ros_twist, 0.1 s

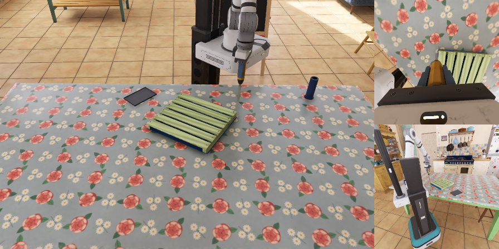R 316 -315 996, 0 0 -100, 36 -93 0, 30. Base. Camera 957 -1316 1672, -54 55 -64, 72 69 0

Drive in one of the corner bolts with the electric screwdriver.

twist: {linear: {x: -0.025, y: -0.073, z: -0.034}, angular: {x: -0.01, y: 0.08, z: -0.39}}
gripper: {position: 0.009}
cmd_vel: {linear: {x: 0.000, y: 0.000}, angular: {z: 0.00}}
